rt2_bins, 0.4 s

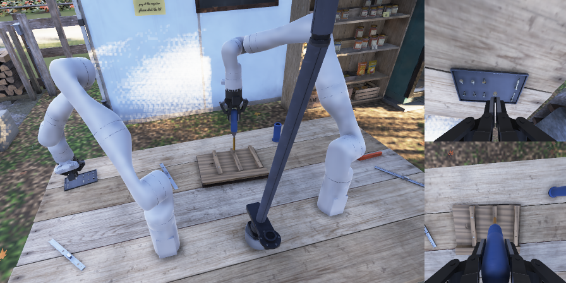R 482 -60 1007, 0 -1 -100, -8 -100 1, 32. L 514 711 825, 37 9 -93, -26 97 0, 2. Camera -545 268 1596, 81 -17 -56, -24 -97 -5

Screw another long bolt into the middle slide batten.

0 128 128 125 128 128 128 189 128 128 128 128 128 128 255
